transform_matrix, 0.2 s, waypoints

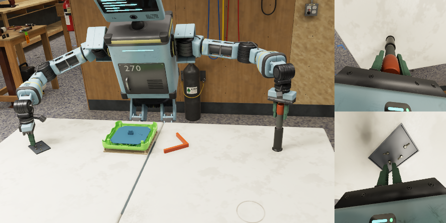R 466 -534 30, 1 0 -100, 93 37 1, 11. L 428 706 178, 1 0 -100, -50 -87 -1, 34. Base. Camera 1838 442 868, -89 -16 -42, -15 99 -7
right matrix: -0.374 0.927 0.010 0.466 0.928 0.374 0.001 -0.534 -0.003 0.009 -1.000 0.030; gripper: 0.011
left matrix: 0.866 -0.499 0.006 0.428 -0.499 -0.866 0.002 0.706 0.004 -0.005 -1.000 0.178; gripper: 0.034
base: 0.000 0.000 0.000

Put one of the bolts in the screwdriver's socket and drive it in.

right matrix: -0.422 0.907 0.010 0.465 0.907 0.422 0.001 -0.530 -0.003 0.009 -1.000 0.026
left matrix: 0.866 -0.499 0.006 0.428 -0.499 -0.866 0.000 0.705 0.005 -0.003 -1.000 0.178; gripper: 0.000
